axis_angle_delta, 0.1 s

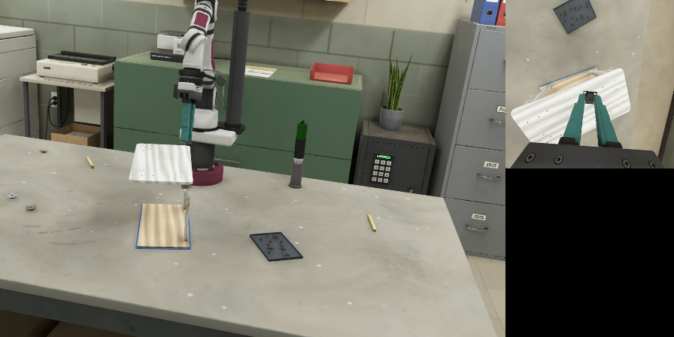R 425 74 269, 25 4 -97, 96 -9 25, 17. Camera 1778 473 669, -94 -15 -32, -19 98 9

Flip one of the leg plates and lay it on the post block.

position: -2.3 -4.8 -0.4; rotation: -0.03 0.43 -0.90 9.4; gripper: 1.0
